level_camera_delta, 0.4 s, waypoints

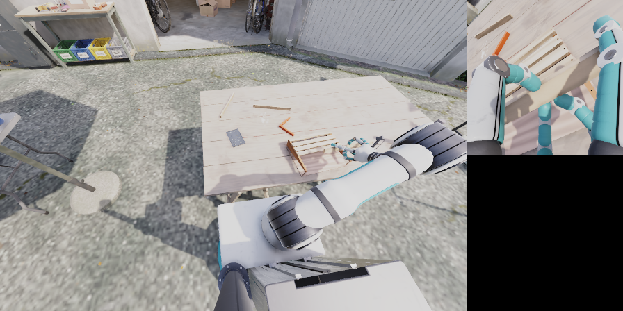R 660 742 523, -17 56 81, 12 83 -55, 24, tips 0 -22 132, 89 -29 145, 12 15 132, -11 15 132, -100 -32 140. Base. Head -8 58. Camera 1656, 0 85 53, 100 0 0

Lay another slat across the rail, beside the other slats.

R422533511504497501485t500509494i500500500m499494497r501494497l500500500 B500500500 E499500
